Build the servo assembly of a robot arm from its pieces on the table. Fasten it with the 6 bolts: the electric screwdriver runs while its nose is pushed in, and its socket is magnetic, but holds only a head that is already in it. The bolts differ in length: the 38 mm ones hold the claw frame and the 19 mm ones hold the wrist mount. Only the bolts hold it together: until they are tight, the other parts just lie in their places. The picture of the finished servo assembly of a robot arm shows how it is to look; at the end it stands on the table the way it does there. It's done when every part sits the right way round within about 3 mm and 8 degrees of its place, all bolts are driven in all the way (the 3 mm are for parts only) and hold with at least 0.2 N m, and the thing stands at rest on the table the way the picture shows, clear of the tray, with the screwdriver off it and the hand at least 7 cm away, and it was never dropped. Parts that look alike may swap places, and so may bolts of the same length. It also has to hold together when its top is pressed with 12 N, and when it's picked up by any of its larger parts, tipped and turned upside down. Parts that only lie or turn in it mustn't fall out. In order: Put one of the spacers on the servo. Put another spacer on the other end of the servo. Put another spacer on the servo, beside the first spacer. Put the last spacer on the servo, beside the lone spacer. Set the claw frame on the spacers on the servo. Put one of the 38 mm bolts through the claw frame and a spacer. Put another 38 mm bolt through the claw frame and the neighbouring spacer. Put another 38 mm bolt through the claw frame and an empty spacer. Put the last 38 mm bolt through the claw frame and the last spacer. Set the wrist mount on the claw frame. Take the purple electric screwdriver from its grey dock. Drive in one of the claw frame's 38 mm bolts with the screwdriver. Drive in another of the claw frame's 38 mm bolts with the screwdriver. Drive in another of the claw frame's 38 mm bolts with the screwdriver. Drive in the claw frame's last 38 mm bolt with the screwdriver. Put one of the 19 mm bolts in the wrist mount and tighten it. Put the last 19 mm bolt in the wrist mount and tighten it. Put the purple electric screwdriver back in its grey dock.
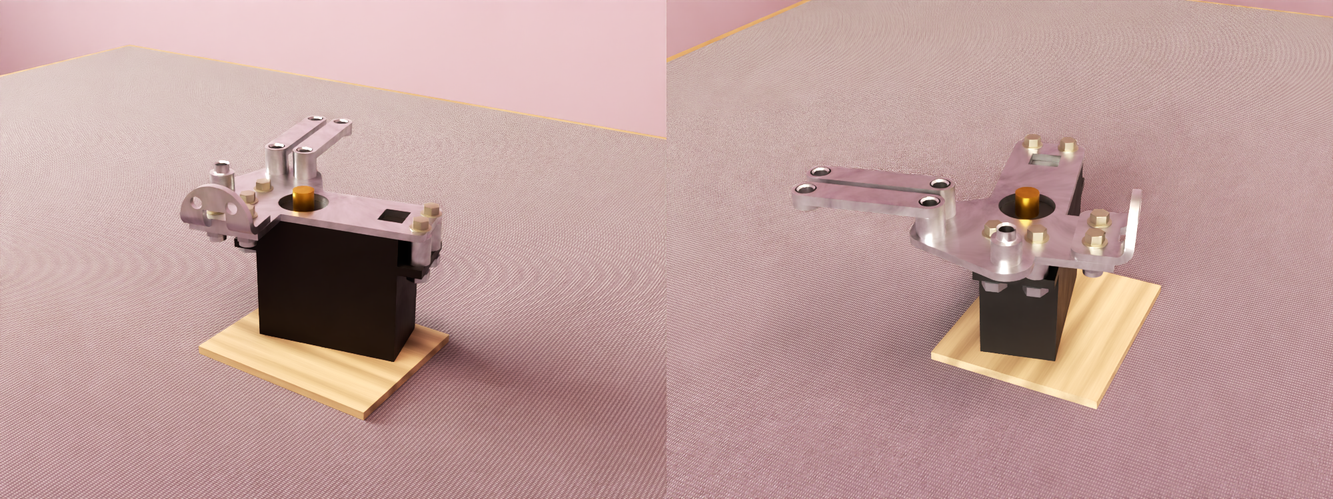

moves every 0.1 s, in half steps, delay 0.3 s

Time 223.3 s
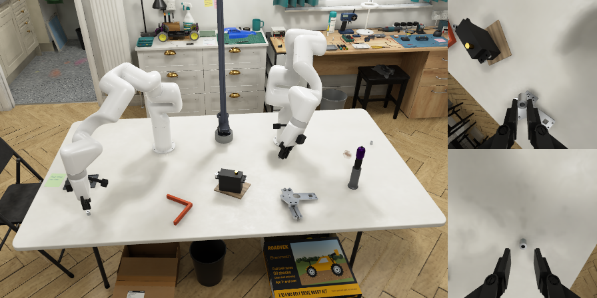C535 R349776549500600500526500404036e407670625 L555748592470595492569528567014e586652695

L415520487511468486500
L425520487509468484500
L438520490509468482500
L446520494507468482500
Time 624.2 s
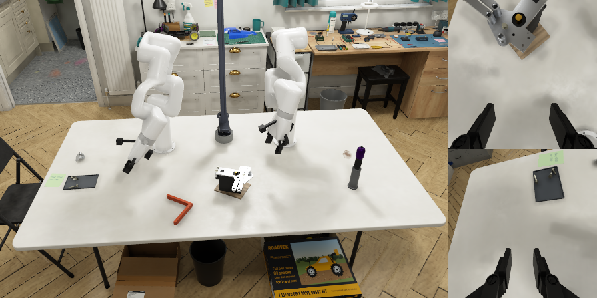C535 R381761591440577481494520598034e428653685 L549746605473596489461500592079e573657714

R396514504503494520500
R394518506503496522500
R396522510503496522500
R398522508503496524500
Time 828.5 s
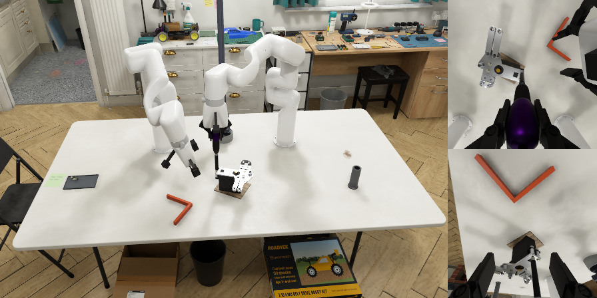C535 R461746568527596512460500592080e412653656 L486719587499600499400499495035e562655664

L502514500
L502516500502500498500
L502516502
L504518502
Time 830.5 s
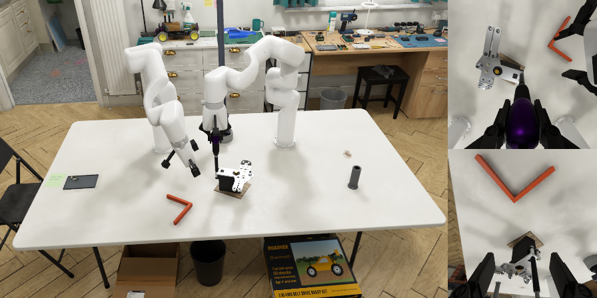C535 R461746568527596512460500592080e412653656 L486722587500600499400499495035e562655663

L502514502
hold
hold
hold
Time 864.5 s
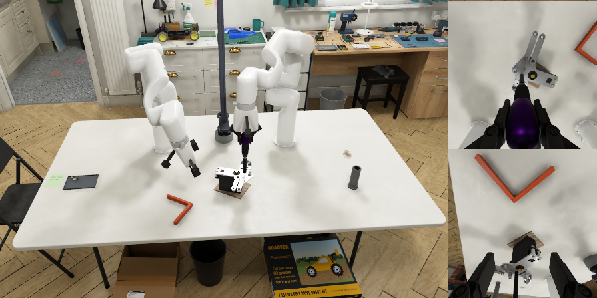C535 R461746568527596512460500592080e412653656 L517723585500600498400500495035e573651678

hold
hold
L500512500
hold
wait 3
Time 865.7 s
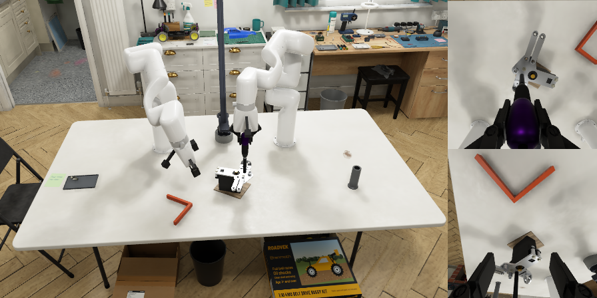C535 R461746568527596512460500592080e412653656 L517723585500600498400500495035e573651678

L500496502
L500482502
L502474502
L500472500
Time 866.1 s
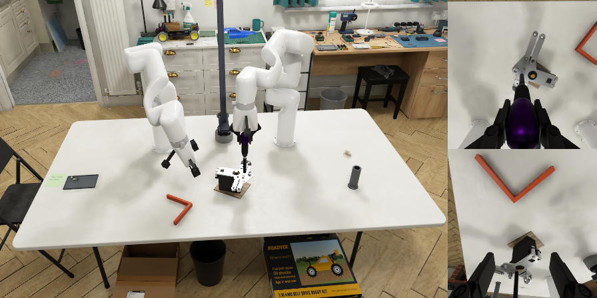C535 R461746568527596512460500592080e412653656 L517722585500600498400500495035e573651678

hold
hold
L500498500
hold
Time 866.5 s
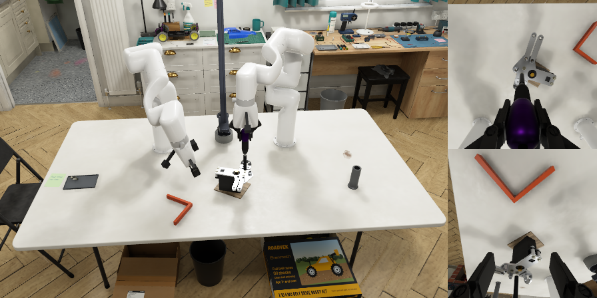C535 R461746568527596512460500592080e412653656 L517719586501600498400501495035e573651678

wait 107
R498498500502500502500
R490492504508500508500
R478486509516502513500
R464484513523504519500
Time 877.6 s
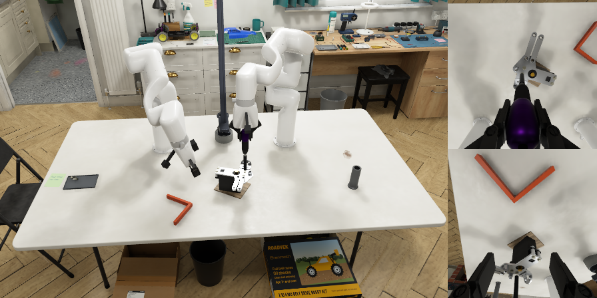C535 R461746568526596513460499592080e412653656 L517719586501600498400501495035e573651678

R451490516527506523495
R441494518527504525500
R429500519527506527488
R417502521527508529500
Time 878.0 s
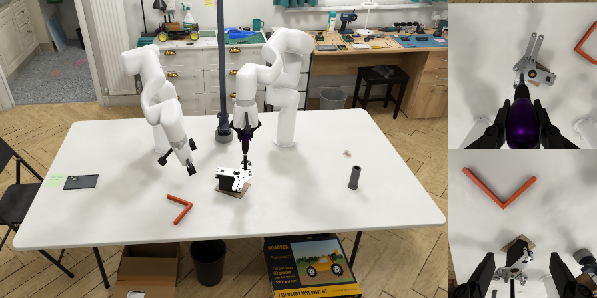C535 R454743571515595526464481591080e408654651 L517719586501600498400501495035e573651678

R411508525525508529489
R405508525521508529500
R403510528517508529492e486506493
R399514526515508527500
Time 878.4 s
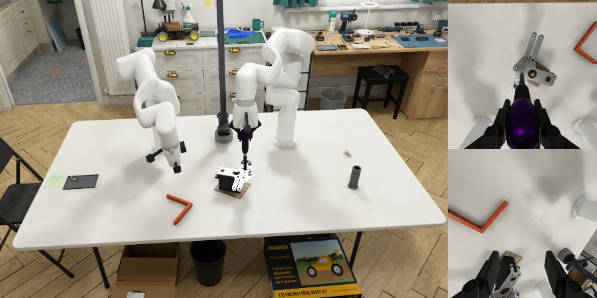C535 R435743576496589545477456587061e405657645 L517719586501600498400501495035e573651678

R399518526513508526494
R397518530509506526500
R399518532507506526495
R403520532505506526500
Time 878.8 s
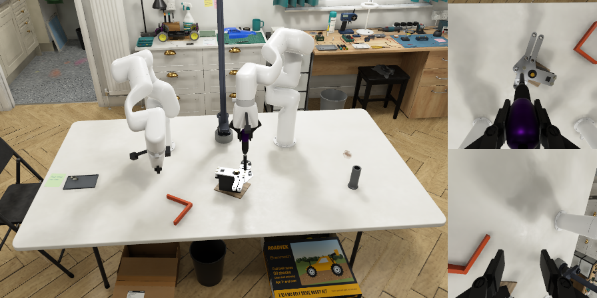C535 R417746581484583553490445583049e402658644 L517719586501600498400501495035e573651678

R401524530503506526495
R399522526499504526500
R397522526499502524497
R399522526497502524500
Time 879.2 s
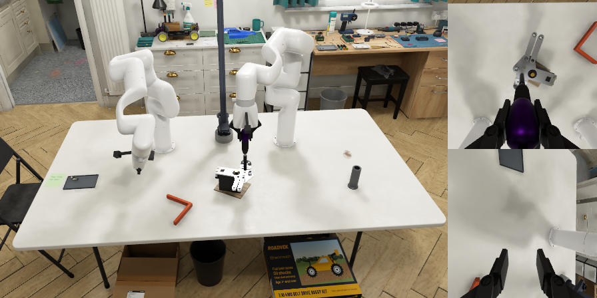C535 R396750587472577557504442581038e402657646 L517719586501600498400501495035e573651678

R405522525495502524500e491496514
R405524529493500526500
R405526531491500526500
R407526529489498526500
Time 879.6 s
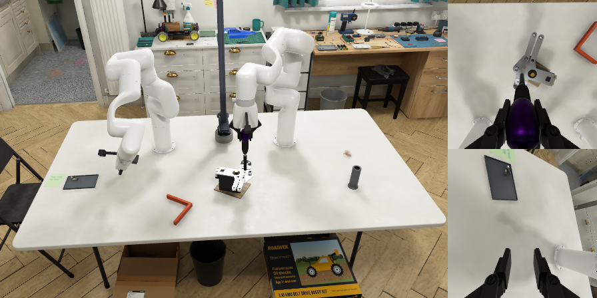C535 R372755593459571556518446582035e401656649 L517719586501600498400501495035e573651678

R403524528487498526503
R405524525485494527503
R405524527483492527503
R405530527481490529495
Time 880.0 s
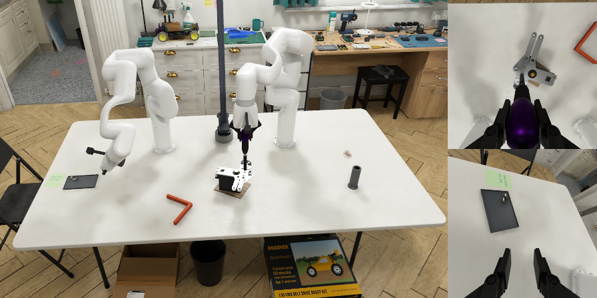C535 R354760599447567552526454585035e399655651 L517719586501600498400501495035e573651678

R409532523481490529500
R417534521479486529500
R423530519477484529500
R440528512477482527500e472508501
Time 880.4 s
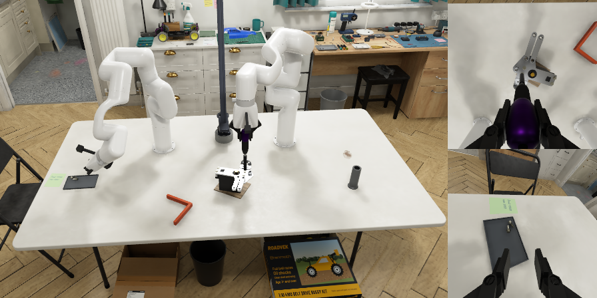C535 R332767605429559539529473592033e397656653 L517719586501600498400501495035e573651678

R450530510479482527500
R466532507481482523500
R478526503485484519500
R490514502
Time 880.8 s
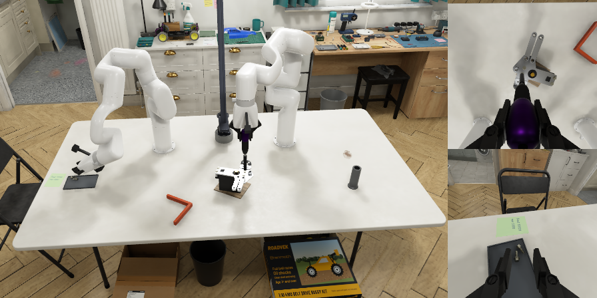C535 R320772608417550524522490597034e391657652 L517719586501600498400501495035e573651678

hold
R498498498
hold
R500502500498500500500
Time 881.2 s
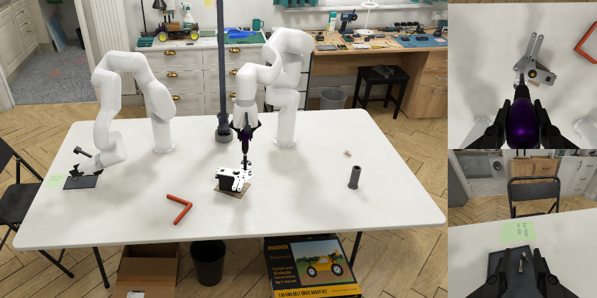C535 R317775608411544515516499599034e388659651 L517719586501600498400501495035e573651678

hold
hold
hold
hold
hold
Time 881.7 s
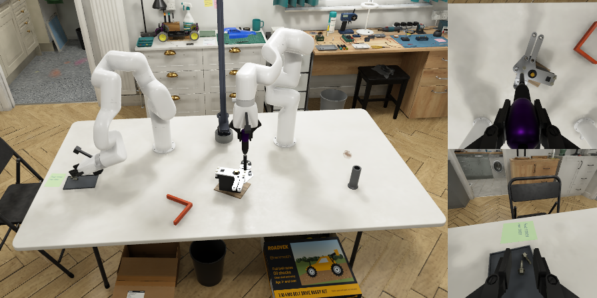C535 R317776608411544515516499599034e388659651 L517719586501600498400501495035e573651678

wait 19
R500506498500502500492
R498518498500504500500
R498528496502506500488
R500530498502506500500
R500526496500504500495
R500524500
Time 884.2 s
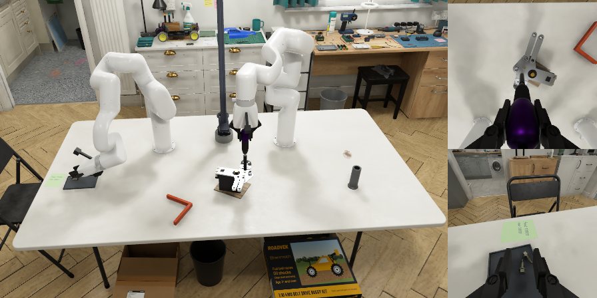C535 R317780608412544518519499598021e385661648 L517719586501600498400501495035e573651678

R500518500
R502512502
hold
R500502502
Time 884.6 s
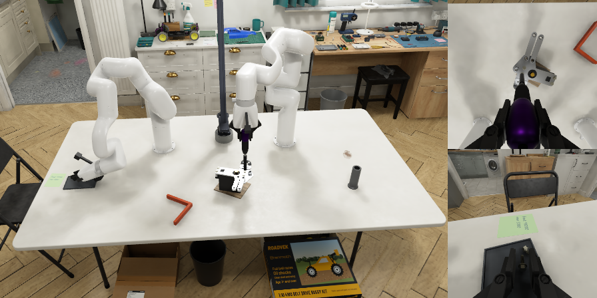C535 R317784608412544519521499598021e381665644 L517719586501600498400501495035e573651678

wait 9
R500500500500500500480
hold
hold
hold
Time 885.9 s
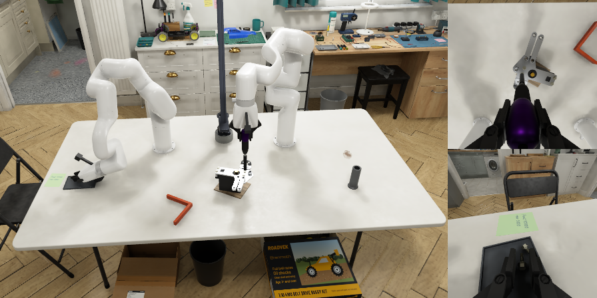C535 R317785608412544519521499598021e381665644 L517719586501600498400501495035e573651678

hold
hold
hold
hold
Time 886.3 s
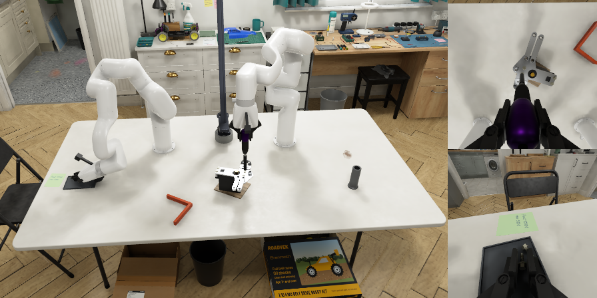C535 R317785608412544519521499598014e381665644 L517719586501600498400501495035e573651678

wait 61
R500498500 L500496500
R502482500 L510484506
R504464500 L522472511
R518456495508496492500 L545476522
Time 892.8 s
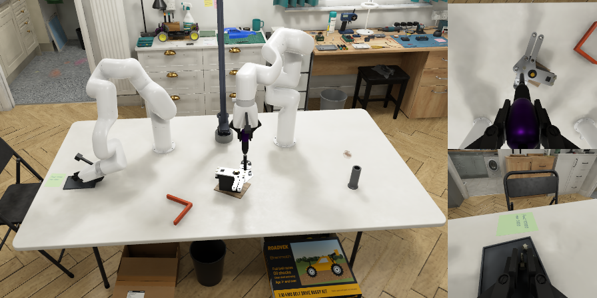C535 R317785608412544519521499598013e381665644 L517719586501600498400501495035e573651678

R538460493517494479500 L563492536502500500500
R563464482521492473500 L578500541
R579468479521492473500 L580502541
R597474476521490473500 L582512543502500500500
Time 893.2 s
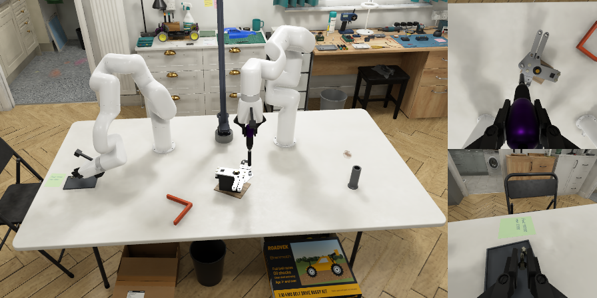C535 R321777607415549519517491598013e389659650 L526716591501600498400501495035e577650686

R599476480519490475500 L582518543
R601482482515492477500 L576526541502498500500
R603482480513492480500 L574532541
R603484478513492482500 L567538540502500500500
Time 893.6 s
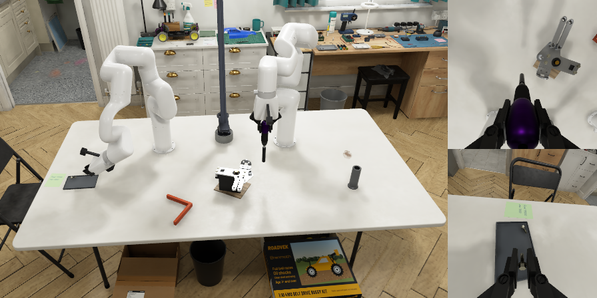C535 R340771603424561522507474596013e401654656 L543718600500600499400500496035e583653700

R597486476513492482500 L559544534
R597488476511492482500 L543544524502500500500
R601486476511492482500 L527538517
R601486478511492484500 L510520508
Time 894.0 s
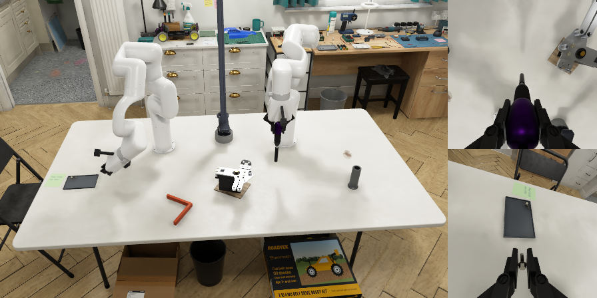C535 R361767599431569523497465594013e410652660 L558726608500600500400500495035e587657711

R599482478509492484500
R601482482509492484500
R602482486509492484500 L500498500
R606484486509492484500
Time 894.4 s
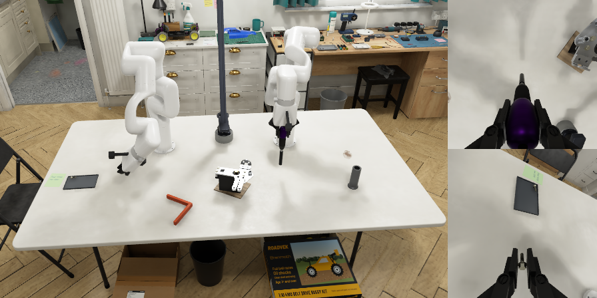C535 R382764594438575524486459590013e414651662 L561732610500600500400500495035e588658714

R604484486507492486500
R610484488509492484500
R610486488509492484500
R608488490507492484500
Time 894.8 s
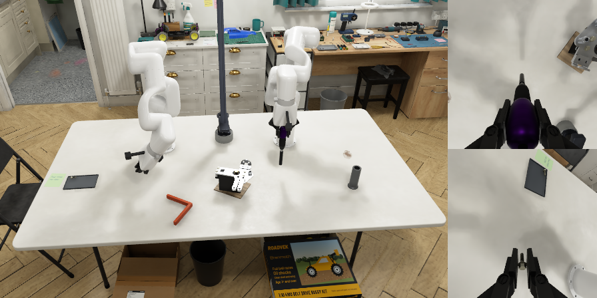C535 R404760591445580525475456587013e416652662 L561732610500600500400500495035e588658714

R608488490507490486500e489508464
R608490492507490486500
R598494494507490484500
R600492496505490484500
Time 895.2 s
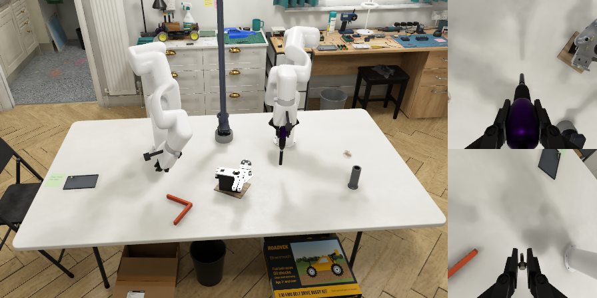C535 R427757589453584525464455582013e415653656 L561732610500600500400500495035e588658714

R602488498505490484500
R600488500505490484500e496516458
R602488502505488484500
R604490500505488484500
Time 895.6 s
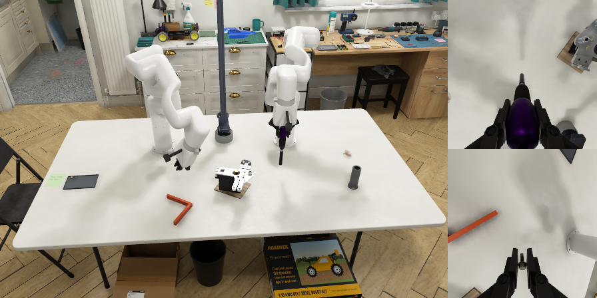C535 R449755588461588526453457577013e415655648 L561732610500600500400500495035e588658714

R606494496505488482500
R598498496503488482500e510530450
R604496500503486482500
R604494506503484480500
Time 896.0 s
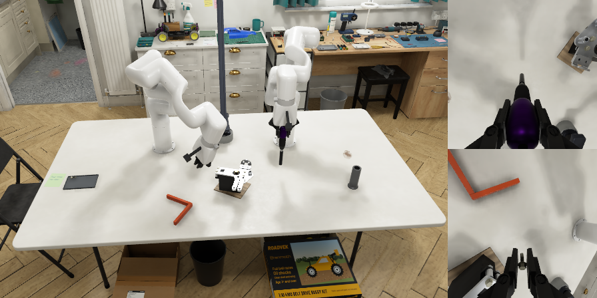C535 R471754588469591526441460570013e416660638 L561732610500600500400500495035e588658714

R606496506503484478500
R602500506501484476500
R596504509501482476500e519528471
R586504507501478472500
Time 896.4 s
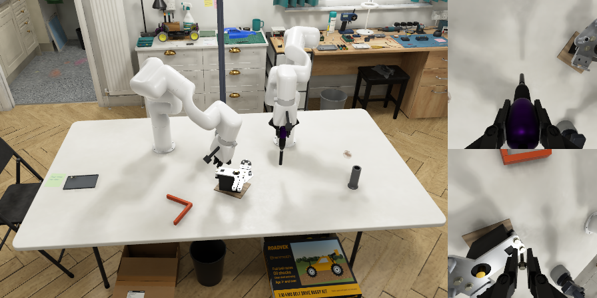C535 R493753588480595526428468562013e420666629 L561732610500600500400500495035e588658714

R574506507501478472500
R560512504499480472500
R544518502497484478500
R522514497497492486500
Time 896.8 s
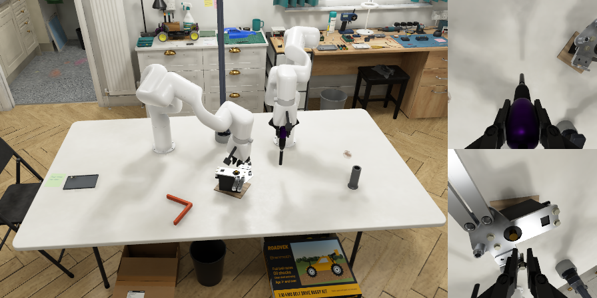C535 R512754590494597525415482549013e424671624 L561732610500600500400500495035e588658714

R506506500
hold
hold
hold
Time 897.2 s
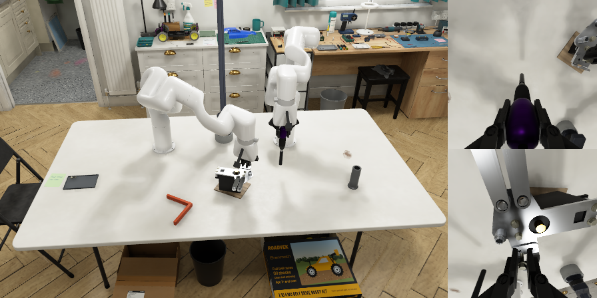C535 R518756590503597524410492543013e424673622 L561732610500600500400500495035e588658714

hold
R500500500
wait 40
R502502500
R508508502
R508510502
hold
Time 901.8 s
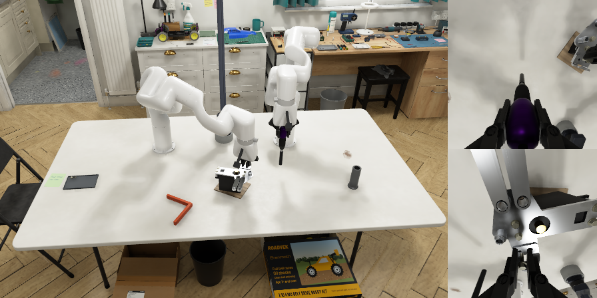C535 R518757590503597524410492543013e424673622 L561732610500600500400500495035e588658714

R500500498500500500500
hold
hold
hold
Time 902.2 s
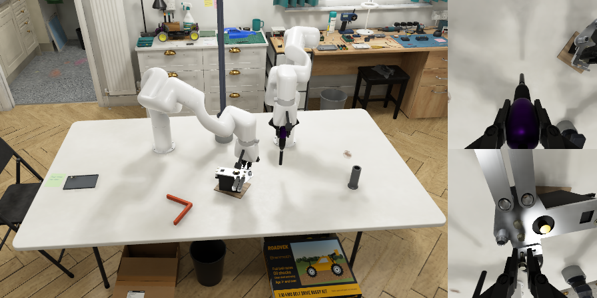C535 R519758590503597524410492543013e424674622 L561732610500600500400500495035e588658714

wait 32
R500500498
R500502498
hold
R500504502
hold
hold
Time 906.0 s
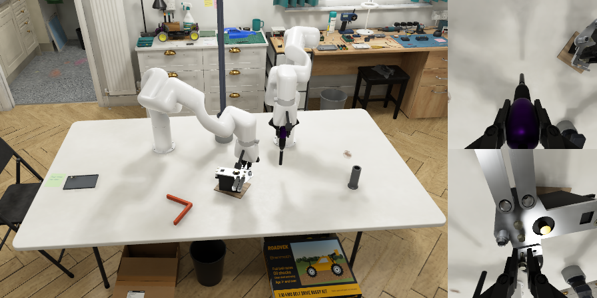C535 R519758590503597524410492543013e425674621 L561732610500600500400500495035e588658714

R500502500
R498502500
R498504500
hold
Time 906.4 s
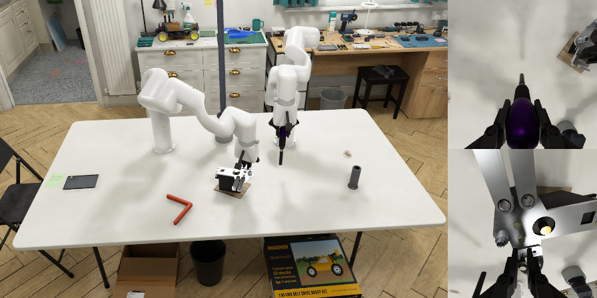C535 R519759590503597524410492543013e425674621 L561732610500600500400500495035e588658714

R500504500
R500504500
R500506500
R500504500
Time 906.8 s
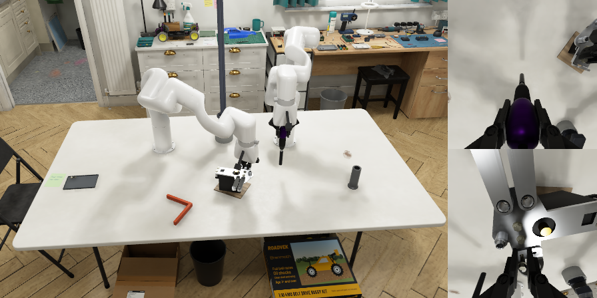C535 R519760590503597524410492543013e424674621 L561732610500600500400500495035e588658714

R498504500
hold
R500502500
hold
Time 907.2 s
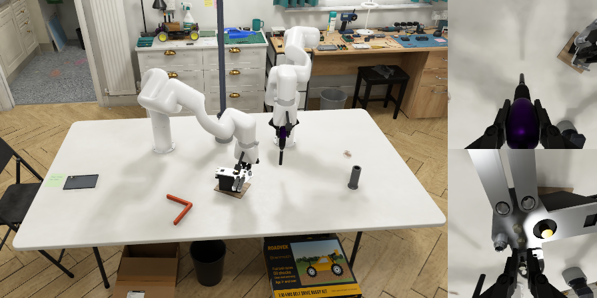C535 R519760590503597524410492543013e425674621 L561732610500600500400500495035e588658714

R502502500
R502502500
hold
hold
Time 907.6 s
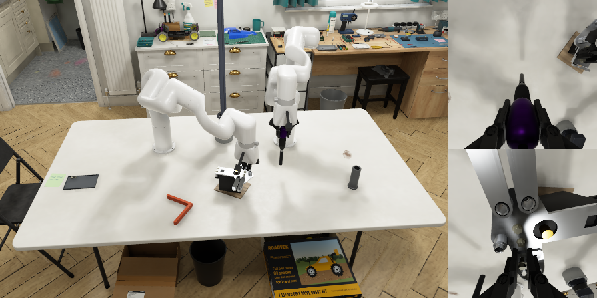C535 R519761590503597524410492543013e425674621 L561732610500600500400500495035e588658714

hold
hold
hold
R500500500500500500514
R500500500500500500505
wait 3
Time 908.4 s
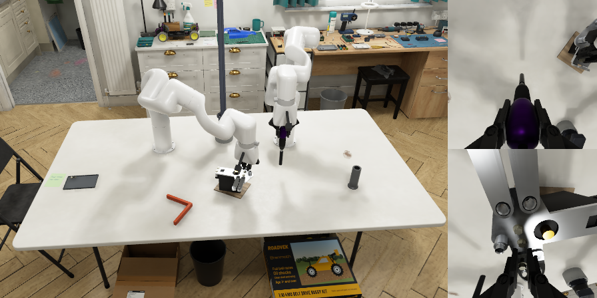C535 R519761590503597524410492543017e425675621 L561732610500600500400500495035e588658714

hold
hold
hold
R500496500
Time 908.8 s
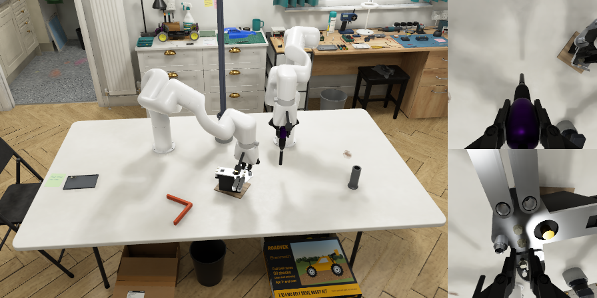C535 R519761590503597524410492543019e425675621 L561732610500600500400500495035e588658714

R500490500e496502498
R500480500
R498470500
R500464498
R498462498
R496470500
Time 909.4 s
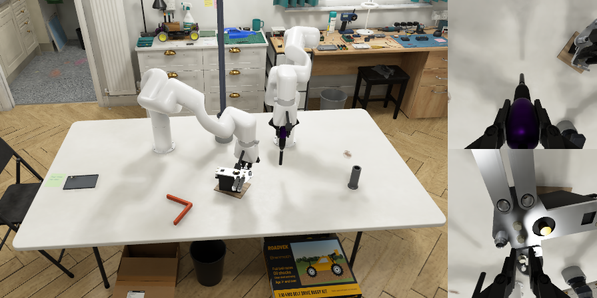C535 R519756590503597524410492543019e424674621 L561732610500600500400500495035e588658714

R498484500
R500494500
hold
hold
